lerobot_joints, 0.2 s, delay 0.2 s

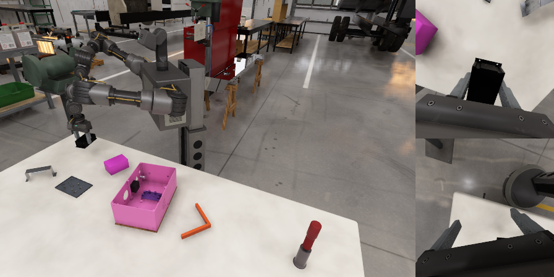R joints 125 45 -119 124 -74 18 96, 441 -311 223, 0 0 -100, -94 34 0, 110. L joints 101 -12 -110 76 -71 15 51, 506 -66 114, 0 0 -100, 79 -61 0, 58. Torso joints 679. Base. Camera 384 1215 838, -39 -76 -53, -90 43 4
{"right_j1.pos": 124.7, "right_j2.pos": 45.0, "right_j3.pos": -118.7, "right_j4.pos": 124.3, "right_j5.pos": -74.2, "right_j6.pos": 18.1, "right_j7.pos": 95.8, "right_grip.pos": 100, "left_j1.pos": 100.9, "left_j2.pos": -12.3, "left_j3.pos": -110.1, "left_j4.pos": 75.8, "left_j5.pos": -70.8, "left_j6.pos": 15.4, "left_j7.pos": 51.1, "left_grip.pos": 53, "t1.pos": 679.4, "forward.pos": 0.0, "left.pos": 0.0, "turn_left.pos": 0.0}

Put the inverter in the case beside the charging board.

{"right_j1.pos": 124.2, "right_j2.pos": 43.7, "right_j3.pos": -118.4, "right_j4.pos": 123.5, "right_j5.pos": -73.9, "right_j6.pos": 18.2, "right_j7.pos": 95.8, "right_grip.pos": 100, "left_j1.pos": 100.9, "left_j2.pos": -11.1, "left_j3.pos": -109.8, "left_j4.pos": 77.0, "left_j5.pos": -71.0, "left_j6.pos": 15.0, "left_j7.pos": 52.0, "left_grip.pos": 41, "t1.pos": 679.6, "forward.pos": 0.0, "left.pos": 0.0, "turn_left.pos": 1.0}
